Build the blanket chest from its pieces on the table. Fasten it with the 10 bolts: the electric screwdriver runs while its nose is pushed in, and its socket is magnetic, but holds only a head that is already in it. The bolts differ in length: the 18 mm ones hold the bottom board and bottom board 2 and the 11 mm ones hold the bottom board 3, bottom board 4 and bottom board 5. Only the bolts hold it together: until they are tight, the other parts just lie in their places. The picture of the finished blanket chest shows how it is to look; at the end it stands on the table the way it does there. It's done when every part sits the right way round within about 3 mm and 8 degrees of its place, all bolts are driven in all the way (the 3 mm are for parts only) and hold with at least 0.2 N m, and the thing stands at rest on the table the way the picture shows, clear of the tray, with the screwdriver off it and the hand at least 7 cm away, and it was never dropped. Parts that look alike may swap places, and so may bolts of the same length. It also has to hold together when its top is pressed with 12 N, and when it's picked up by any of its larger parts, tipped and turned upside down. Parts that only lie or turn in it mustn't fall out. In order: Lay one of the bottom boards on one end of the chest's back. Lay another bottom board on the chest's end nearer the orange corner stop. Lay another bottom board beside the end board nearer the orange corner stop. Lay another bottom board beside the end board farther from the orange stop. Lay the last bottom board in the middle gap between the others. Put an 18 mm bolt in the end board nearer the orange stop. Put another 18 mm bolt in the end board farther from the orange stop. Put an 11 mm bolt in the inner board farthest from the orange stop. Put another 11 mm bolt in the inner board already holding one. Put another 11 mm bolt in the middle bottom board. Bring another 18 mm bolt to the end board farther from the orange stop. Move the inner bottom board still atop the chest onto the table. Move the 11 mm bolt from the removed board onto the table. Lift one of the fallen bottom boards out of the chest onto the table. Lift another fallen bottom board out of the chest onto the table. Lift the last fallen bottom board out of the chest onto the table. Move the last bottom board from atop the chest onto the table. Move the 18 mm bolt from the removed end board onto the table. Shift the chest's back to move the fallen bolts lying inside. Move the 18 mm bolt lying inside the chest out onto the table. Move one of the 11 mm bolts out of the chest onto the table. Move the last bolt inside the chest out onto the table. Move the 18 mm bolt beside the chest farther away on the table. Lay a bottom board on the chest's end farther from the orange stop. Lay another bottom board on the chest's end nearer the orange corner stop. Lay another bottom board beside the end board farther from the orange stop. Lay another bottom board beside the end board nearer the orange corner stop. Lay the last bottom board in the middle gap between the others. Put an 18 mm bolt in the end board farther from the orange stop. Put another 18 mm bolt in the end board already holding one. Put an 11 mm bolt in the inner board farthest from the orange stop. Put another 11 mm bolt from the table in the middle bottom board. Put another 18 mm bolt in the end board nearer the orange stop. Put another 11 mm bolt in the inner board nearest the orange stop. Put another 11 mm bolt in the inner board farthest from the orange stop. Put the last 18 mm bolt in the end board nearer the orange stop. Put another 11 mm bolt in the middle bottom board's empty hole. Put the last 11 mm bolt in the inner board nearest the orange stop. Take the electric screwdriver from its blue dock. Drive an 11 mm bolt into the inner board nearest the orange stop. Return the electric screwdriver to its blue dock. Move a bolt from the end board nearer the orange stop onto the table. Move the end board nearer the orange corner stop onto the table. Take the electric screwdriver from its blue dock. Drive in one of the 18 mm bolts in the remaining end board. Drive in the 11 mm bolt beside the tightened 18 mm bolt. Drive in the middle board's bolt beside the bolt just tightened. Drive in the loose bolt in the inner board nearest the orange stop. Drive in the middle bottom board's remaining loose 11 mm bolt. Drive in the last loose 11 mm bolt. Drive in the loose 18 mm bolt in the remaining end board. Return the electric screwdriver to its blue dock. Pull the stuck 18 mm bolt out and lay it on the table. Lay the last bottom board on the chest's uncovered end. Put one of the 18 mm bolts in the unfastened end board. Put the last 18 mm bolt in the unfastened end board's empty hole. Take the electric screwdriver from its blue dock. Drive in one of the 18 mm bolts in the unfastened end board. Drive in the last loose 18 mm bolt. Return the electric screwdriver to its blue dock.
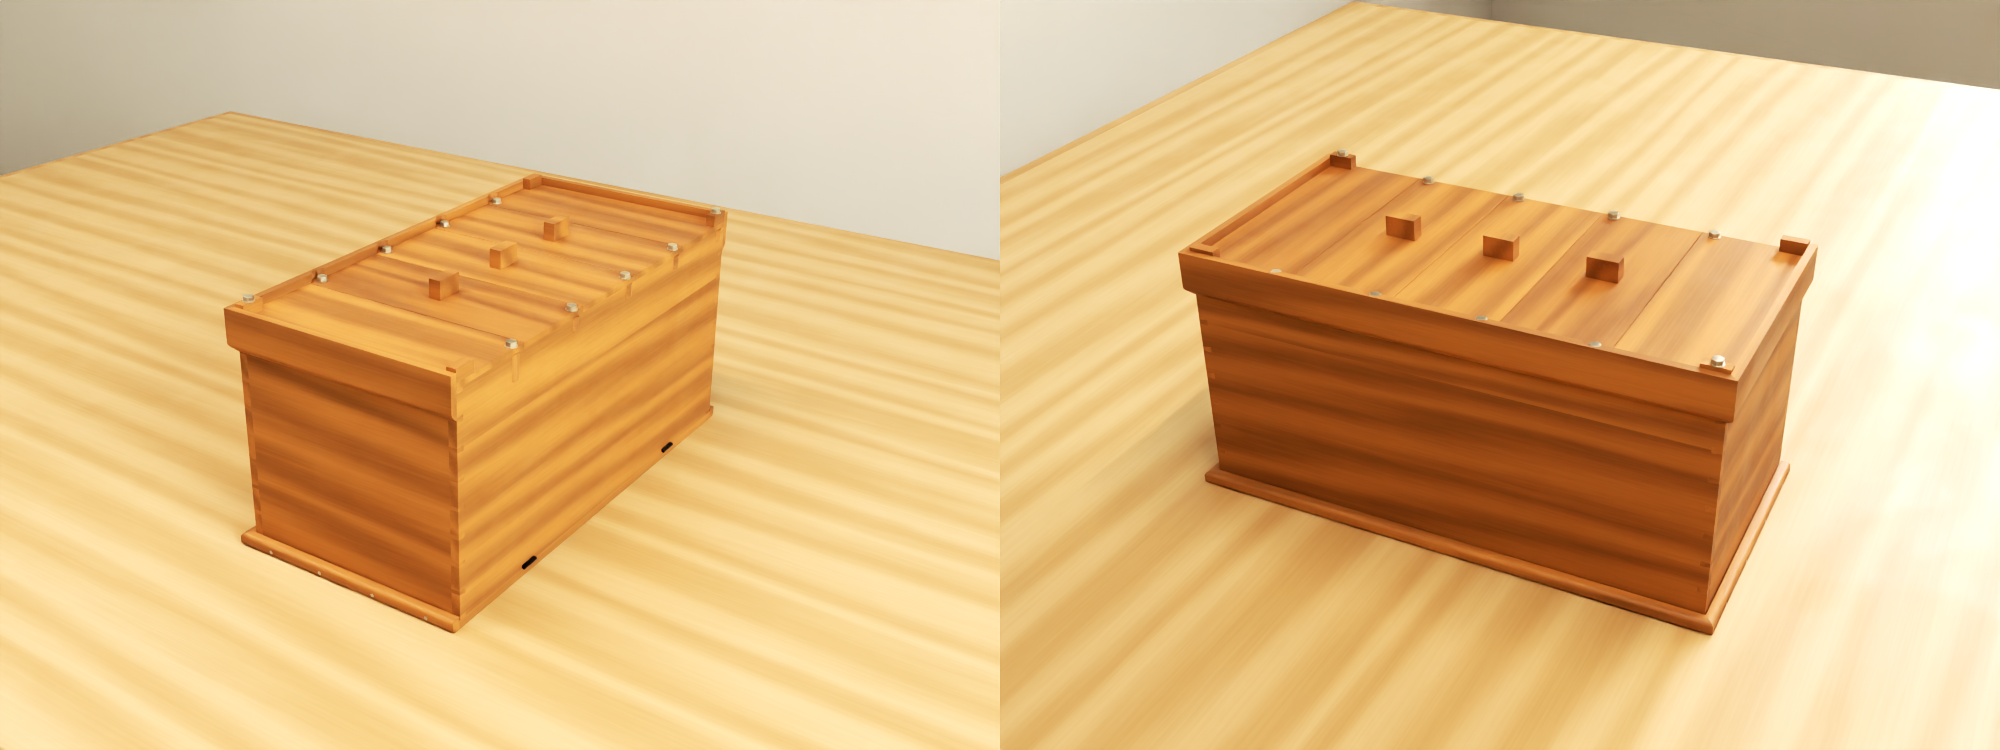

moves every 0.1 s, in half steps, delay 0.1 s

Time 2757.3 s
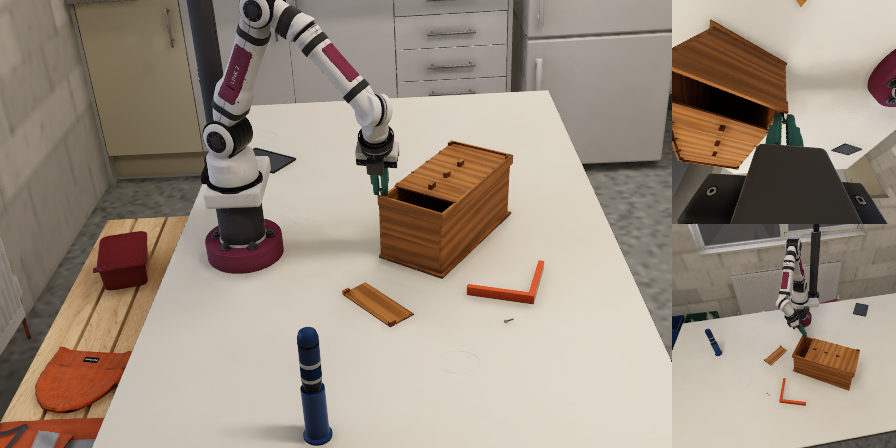C529 R509706644503590544402494519006

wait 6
R502504500500500502508
hold
R502504500500500502514
R504504500502500502505
hold
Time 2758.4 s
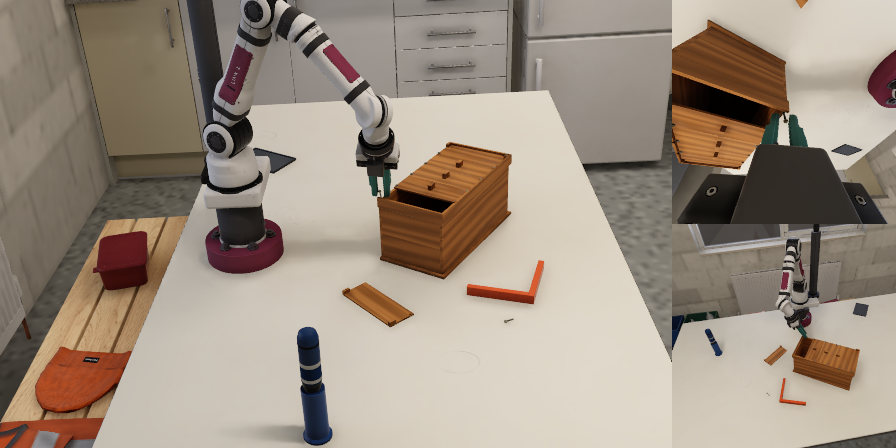C529 R509706644502590544402493519020

R500500500500502500500
hold
hold
hold
hold
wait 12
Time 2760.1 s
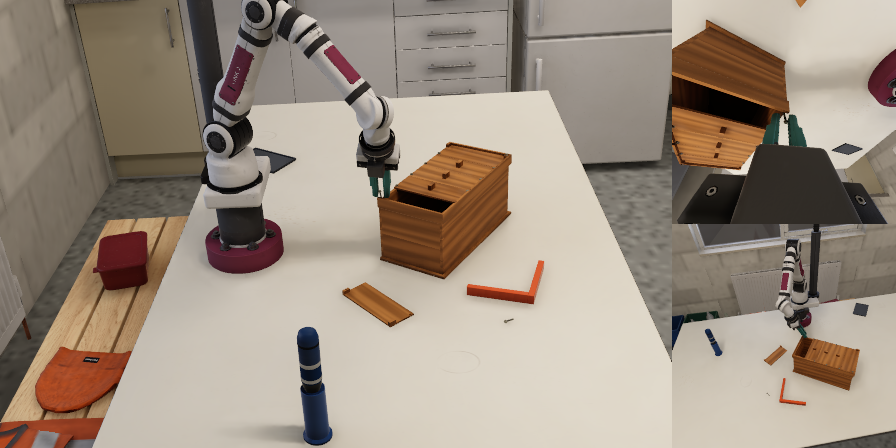C529 R509707644502590544402493520012

hold
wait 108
R500500500500500500488
hold
hold
hold
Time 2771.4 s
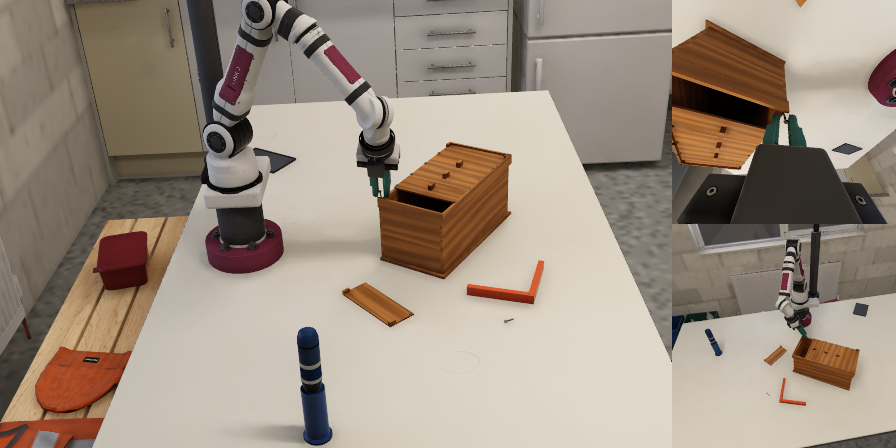C529 R509707644502590544402493520011

R500500500
R500500500500500502500
hold
hold
hold
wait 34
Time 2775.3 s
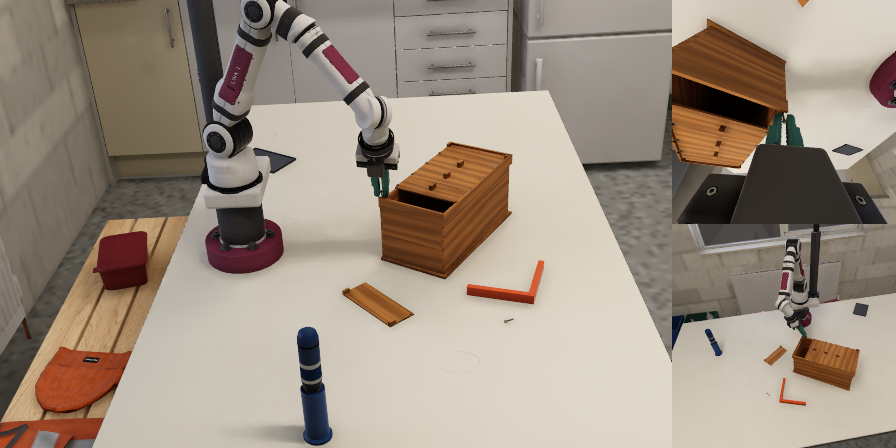C529 R509706644504590544402494519006

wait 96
R500500500500500502508
hold
R500500500500500504515
R500500500500500502508
hold
hold
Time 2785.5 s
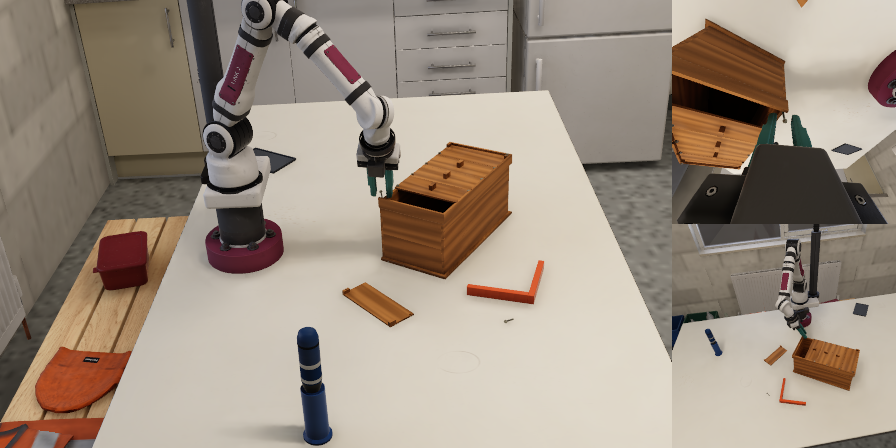C529 R509706644503590544402493519018

hold
R498498500
R498492502
R498486504
R498482504498504502505
R498482502496510504500
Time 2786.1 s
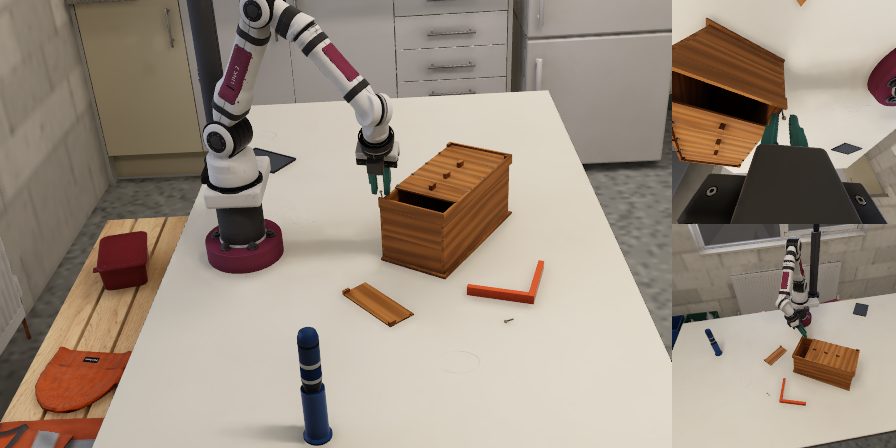C529 R509705644503590544402494519014

R498486500490518507500
R500490500486528509497
R502494498483536511500
R502498496479544511500
R500500496479548511500
